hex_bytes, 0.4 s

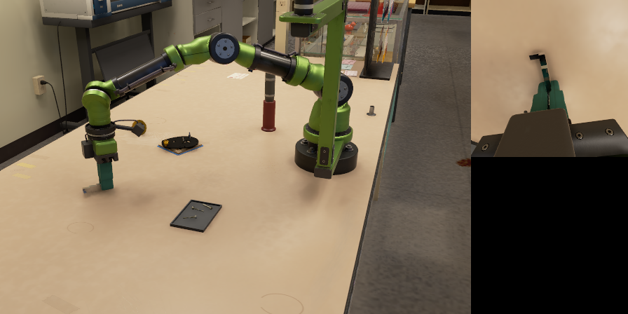R -315 559 1083, 0 100 -3, -46 2 89, 7. Camera 576, 0 41 91, 100 0 0

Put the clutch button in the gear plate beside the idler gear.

7F88036DC800800800F45
